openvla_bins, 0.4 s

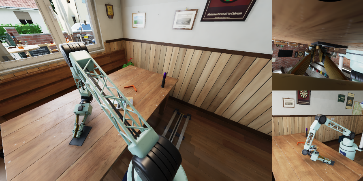R -444 329 681, 10 80 -59, 99 -6 8, 13. Base. Head -56 37. Camera 1456, 0 -80 -60

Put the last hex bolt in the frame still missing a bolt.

128 127 127 129 128 128 10 128 128 128 128 128
